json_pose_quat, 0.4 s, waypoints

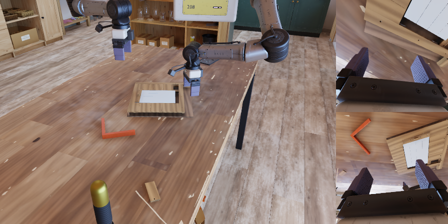R 394 -320 289, 1 1 -100, -100 0 -1, 94. L 311 -38 106, 0 0 -100, -93 -36 0, 94. Base. Camera 1442 7 650, -85 -11 -51, -13 99 0
{"right": {"position": [0.394, -0.320, 0.289], "rotation": [0.005, -0.706, 0.708, -0.001], "gripper": 0.094}, "left": {"position": [0.311, -0.038, 0.106], "rotation": [0.001, -0.823, 0.568, 0.000], "gripper": 0.094}, "base": [0.000, 0.000, 0.000]}

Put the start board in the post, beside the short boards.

{"left": {"position": [0.436, 0.056, 0.106], "rotation": [0.001, -0.875, 0.485, -0.001]}}
